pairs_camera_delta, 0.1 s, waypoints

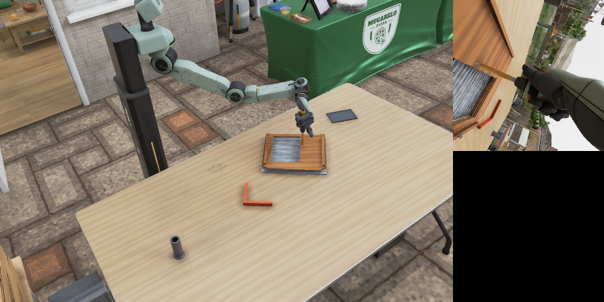R 326 -103 1920, -65 71 -25, 69 43 -59, 0, tips 79 115 95, 28 39 87, 7 38 71, -15 38 65. Base. Camera 1331, -10 -77 -63

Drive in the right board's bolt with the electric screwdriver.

position x=+0 y=+4 z=+3 rotation rx=+0.4 ry=+0.0 rz=+0.1 grip=+1 thumb thumb_x=+0 thumb_y=-1 thumb_z=+1 index index_x=+0 index_y=+0 index_z=-4 middle middle_x=-1 middle_y=+2 middle_z=-2 ring ring_x=-1 ring_y=+2 ring_z=-2 | base forward=+0 left=+0 turn_left=+0.0
